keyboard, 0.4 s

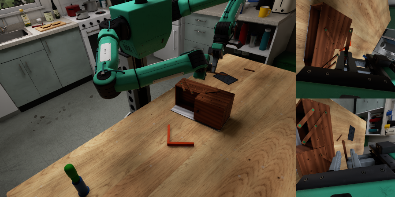R 240 499 828, 37 64 67, 31 -77 56, 26. L 278 497 824, -31 77 -56, -37 -64 -67, 8. Base. Camera 1544, -6 61 79, 100 10 0

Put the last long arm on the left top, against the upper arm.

R> a35 r16 s33 k4 j2 L> f2 s1 i1 x8
